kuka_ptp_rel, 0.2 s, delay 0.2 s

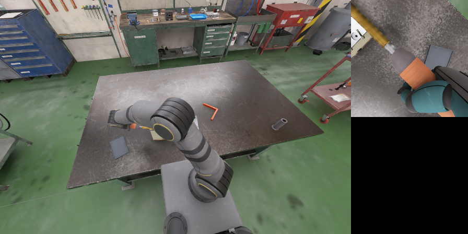R joints -44 31 7 96 -35 33 -88, 458 333 962, 88 -9 -47, -42 33 -85, 0, tips 30 55 85, 17 30 60, 5 29 59. Torso joints 579. Base. Camera 11 145 1543, 58 -12 -80, -20 -98 0

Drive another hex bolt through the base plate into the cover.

PTP_REL {A1 -0.03, A2 3.07, A3 -0.30, A4 -3.18, A5 -0.41, A6 0.31, A7 -0.38}
